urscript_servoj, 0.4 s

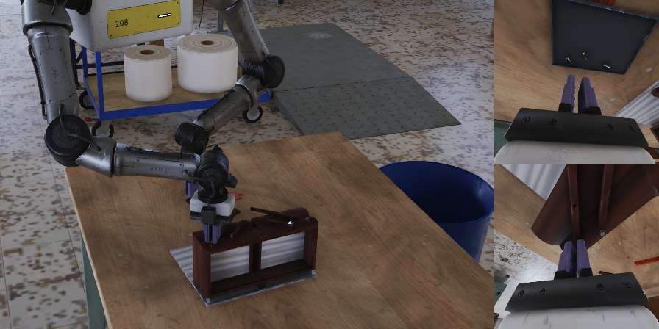R joints 41 16 -67 77 43 -84 103, 498 -62 183, 1 0 -100, 75 66 1, 6. L joints -1 34 -77 108 6 -74 -13, 110 123 62, 0 0 -100, 100 -2 0, 10. Torso joints 583. Base. Camera 1778 -906 1174, -71 52 -46, 58 81 2
servoj([0.7139, 0.2776, -1.1748, 1.3525, 0.7505, -1.4724, 1.7921]) # right
rq_move(239) # right
servoj([-0.0142, 0.5969, -1.3521, 1.8824, 0.1106, -1.2948, -0.2283]) # left
rq_move(228) # left
set_torso([0.583])
set_base([0.000, 0.000, 0.0000])

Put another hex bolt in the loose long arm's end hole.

servoj([0.7180, 0.2772, -1.1824, 1.3483, 0.7610, -1.4719, 1.7512]) # right
rq_move(255) # right
set_base([0.000, 0.000, 0.0004])
